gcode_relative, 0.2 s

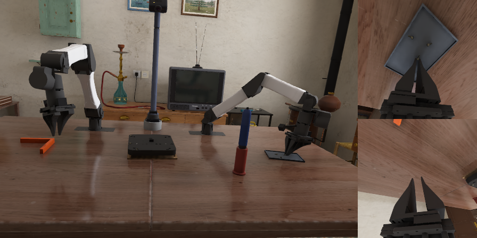R 472 -344 104, 22 19 -96, -68 74 -1, 18. L 371 597 16, 4 -13 -99, -97 -24 -1, 6. Camera 1360 -9 386, -97 11 -23, 10 99 7

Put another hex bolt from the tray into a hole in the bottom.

T2 G91 G1 X0.9 Y1.3 Z7.9 A1.0 B-0.9 C-1.0 S4.7
